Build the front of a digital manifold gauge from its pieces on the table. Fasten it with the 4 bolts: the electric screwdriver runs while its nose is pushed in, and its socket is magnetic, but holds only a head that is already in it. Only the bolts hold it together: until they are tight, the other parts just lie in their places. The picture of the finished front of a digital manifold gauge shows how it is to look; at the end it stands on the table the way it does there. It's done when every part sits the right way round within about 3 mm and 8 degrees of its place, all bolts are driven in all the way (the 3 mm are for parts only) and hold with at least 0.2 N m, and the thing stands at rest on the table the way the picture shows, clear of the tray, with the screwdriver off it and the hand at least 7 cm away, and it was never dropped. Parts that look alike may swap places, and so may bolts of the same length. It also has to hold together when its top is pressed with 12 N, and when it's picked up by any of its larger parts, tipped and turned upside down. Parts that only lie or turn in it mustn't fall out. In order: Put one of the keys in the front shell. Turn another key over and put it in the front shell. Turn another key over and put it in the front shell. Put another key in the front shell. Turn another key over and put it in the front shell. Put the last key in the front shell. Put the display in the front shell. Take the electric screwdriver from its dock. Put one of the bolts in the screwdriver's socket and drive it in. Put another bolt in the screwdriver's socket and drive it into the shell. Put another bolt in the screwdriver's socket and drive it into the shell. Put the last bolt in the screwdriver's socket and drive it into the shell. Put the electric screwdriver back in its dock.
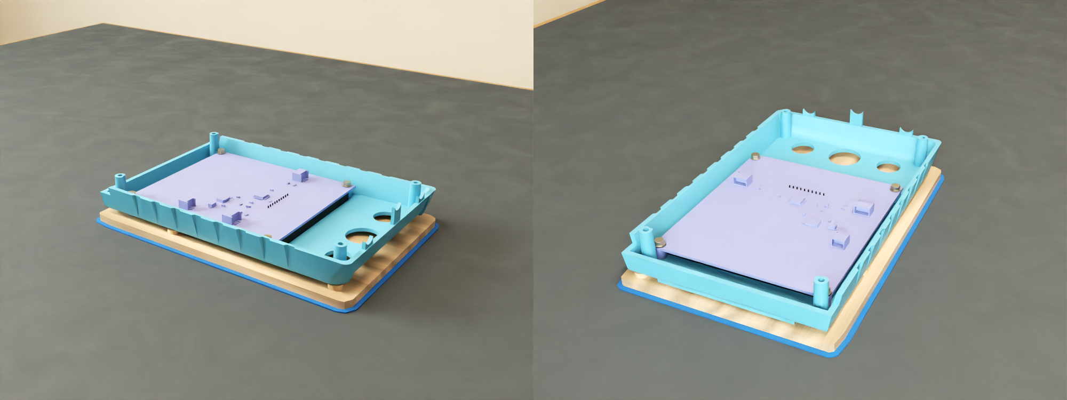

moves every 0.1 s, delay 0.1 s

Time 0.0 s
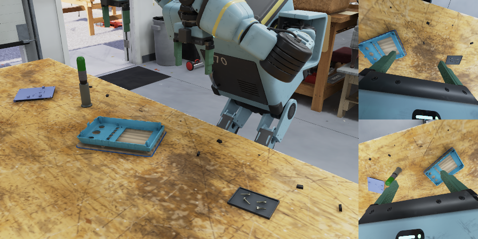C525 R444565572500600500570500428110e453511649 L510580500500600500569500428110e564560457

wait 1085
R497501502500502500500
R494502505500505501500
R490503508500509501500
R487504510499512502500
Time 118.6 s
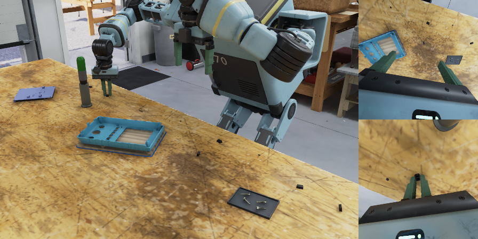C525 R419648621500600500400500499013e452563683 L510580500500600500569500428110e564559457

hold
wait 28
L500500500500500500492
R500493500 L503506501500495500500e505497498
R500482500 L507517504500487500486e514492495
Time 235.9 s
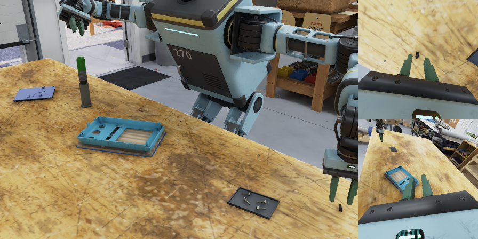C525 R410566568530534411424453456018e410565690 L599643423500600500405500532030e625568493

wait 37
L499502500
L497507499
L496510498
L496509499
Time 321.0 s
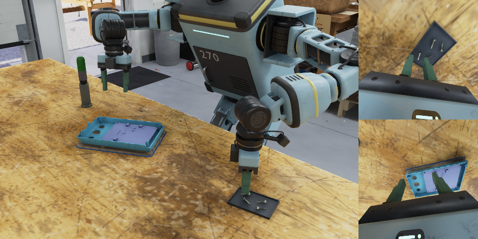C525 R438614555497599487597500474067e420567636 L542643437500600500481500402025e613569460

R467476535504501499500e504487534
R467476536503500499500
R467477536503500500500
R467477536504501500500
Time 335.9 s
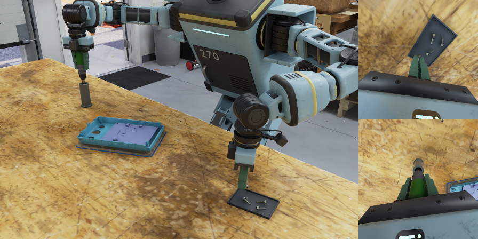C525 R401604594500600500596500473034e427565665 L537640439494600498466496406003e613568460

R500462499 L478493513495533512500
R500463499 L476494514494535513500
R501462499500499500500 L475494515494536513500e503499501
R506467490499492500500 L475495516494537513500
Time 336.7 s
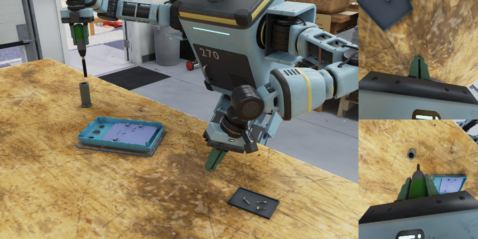C525 R409581580503600495599498510034e423557652 L516635452456589507410457489003e614568461

R526503454494463498500e494498468 L474497518486536516500
R526502455495463498500 L475495518484535517500e496511498
R526498454494464498500e496495464 L473490516481534518500
R527505454495464497500 L475498519481533517500
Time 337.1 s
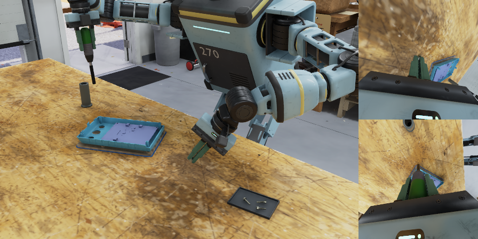C525 R422583557512599491575497566034e420557636 L503633461439578515437441551003e611573460

R526497453493464499500 L473491516479531520500e493506499
R527502454492464499500 L475495517478530521500
R527503454491465499500 L475495517478529522500
R527502454491465500500 L475495517477528522500
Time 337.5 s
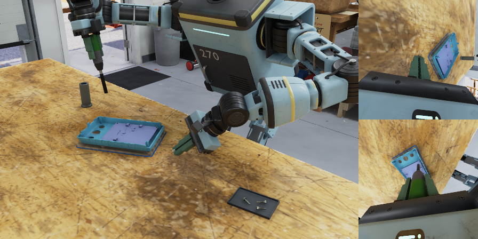C525 R433584537520597488530506595034e421558618 L491630468425563523487452587003e608577460

R527501454489465501500e509502460 L476494517476527522500e491526503
R527501454488465501500 L477494518477526522500e491536507
R527501454488465501500 L478495517478525522500
R527501454487465501500 L482495514481521519500
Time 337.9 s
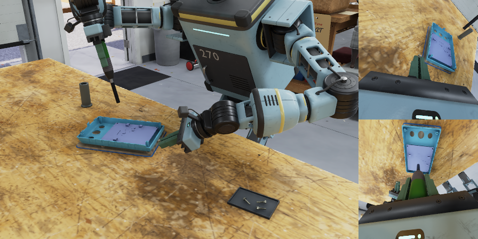C525 R445585517526595484477523595034e426559600 L482628476419546535532487594003e603590462

R527501454487466501500 L487496510486516514500
R526500455487466502500 L493498507492509508500
R526502456487466502500e524499462 L497499503497504503500
R525503458488468501500
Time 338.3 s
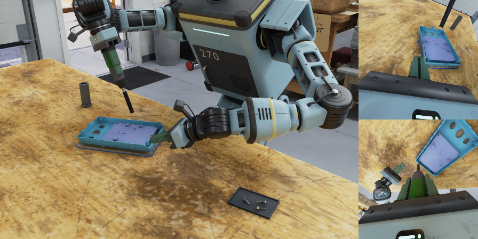C525 R455585500532593481439536570034e435560583 L479627478418542540544500590003e600596463

R523503461489471501500
R519504470491478501500
R513508481494487501500
R506507491497494500500 L500500501
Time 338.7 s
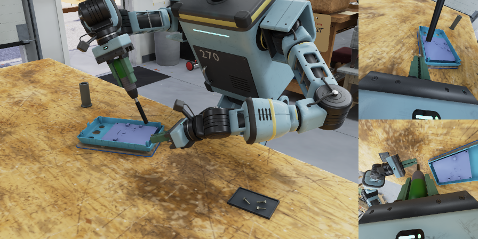C525 R464588487538591482419542541034e446561570 L479627478419542540544500590003e600596463

R502503497
hold
hold
hold
hold
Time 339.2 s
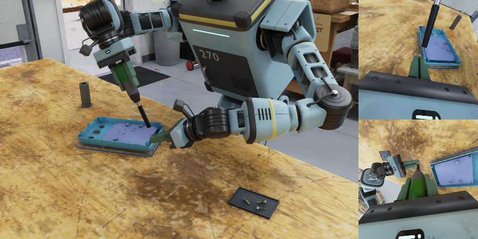C525 R464589486538591482419542540034e447561570 L479627478419542540544500590003e600596463

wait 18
R501503499
R502507496
R503509495
R503509496
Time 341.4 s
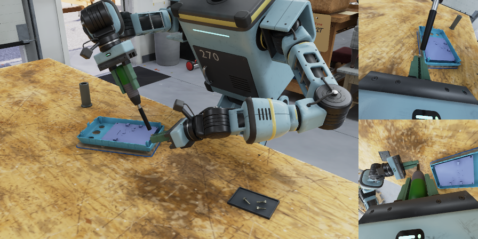C525 R465592484538591482419542540034e448563569 L479627478419542540544500590003e600596463

R502507498
R502504499 L500499500
R502501499
R502500499
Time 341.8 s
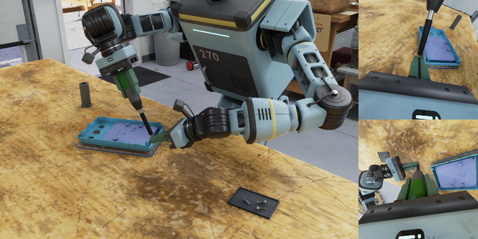C525 R466594484538591482419542540034e448564568 L479627478419542540544499590003e600596463

R502500499502505498500 L500499500
R501500500505512497500e500497501
R501500500509520496500
R501500500511526495500
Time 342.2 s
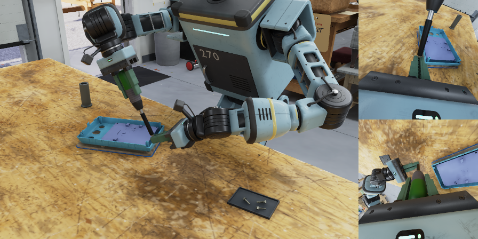C525 R466594483538591481428542556034e448563568 L479626478419542540544500590003e600595463

R501502500512529494500
R501500500512529494500
R501500500512529493500
R501500500512530493500e499498501
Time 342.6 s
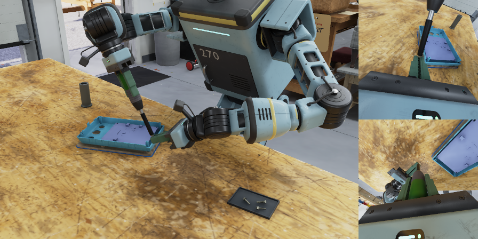C525 R466594483538591482464533587034e448563568 L479627478419542540544500590003e600595463

R501500500512530494500
R500500499512529494500
R500501500513529493500
R500500500512529494500
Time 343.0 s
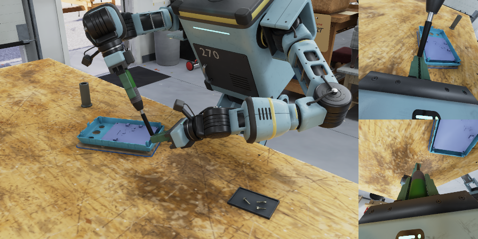C525 R466595483538591482508516598034e449562568 L479627478419542540544499590002e600595464

R501499500508519496500
R500499500503508498500
hold
hold
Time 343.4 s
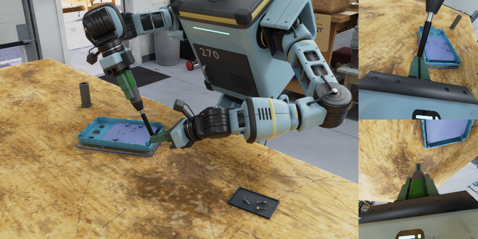C525 R466595483538591482526508596034e449563568 L479627478419542540544500590003e600595464

hold
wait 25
L500500501500500500514
L500500501500500500510
L501500500
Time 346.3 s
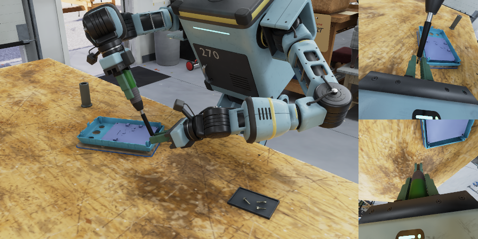C525 R466595483538591482526508596034e449563568 L479627478419542540544500590013e600595464

R497494501 L508498496499500500500
R494487503 L517495490499501499500
R487487508501500503500 L526496484496503495500
R478493514503499507500 L532500479491506491503
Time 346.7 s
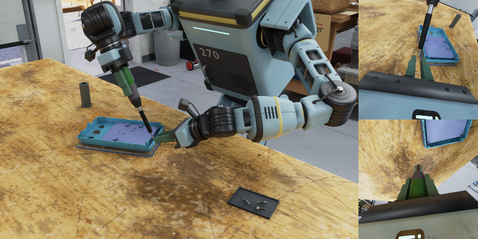C525 R464591485537591482526508596034e448560569 L486625474421546540546501589013e605592463

R469500520505499510500 L536504474488508487500
R464505524506500513500 L538508470486510484503
R460510527507500515500 L541509468484511483500
R459511528507499516500e485494517 L542509467483512482500
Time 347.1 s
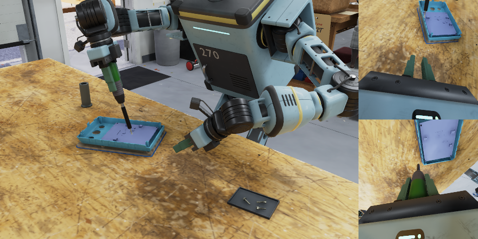C525 R448593495519598491524505597034e442559575 L502628462439569538558508581018e610584462

R462513526507499514500 L544509465483512482500
R467514523506499513500 L544510464483512481504
R479517516504499508500 L544510464483512481500
R491517507502500504500 L543509465482512481500
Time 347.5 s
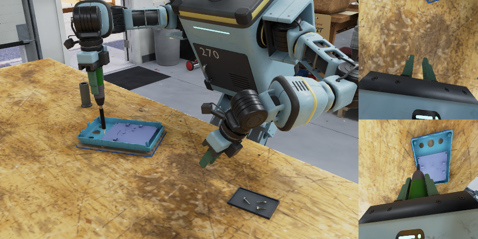C525 R434601505500600500522500598034e437559581 L523632444470592524576508565022e611578461

R498511502 L542509465483512482500e501489498
R500504500 L539509467484511483504
L535511471486509485500
L529514476488508487500
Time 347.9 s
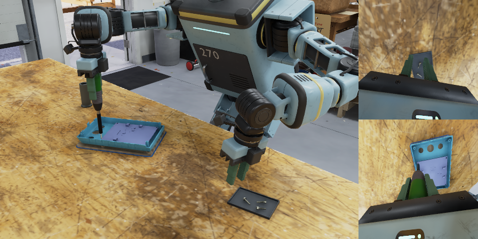C525 R434603505500600500522500598034e437561581 L538636432492599507585503553026e612575460

L518518485492505492500
L506518494
L501513499
L500505500
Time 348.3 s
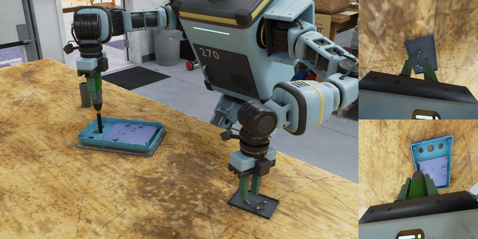C525 R434603505500600500522500598034e437561581 L543643428500600500587500549026e612577461

hold
hold
hold
hold
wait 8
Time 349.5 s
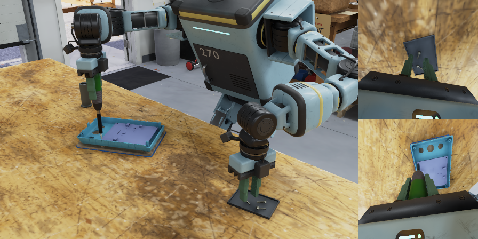C525 R434603505500600500522500598034e437561581 L543643428499600500587500549026e612577461

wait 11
L500500500500500499485
L500502500
L500505500500499500500
L500506500
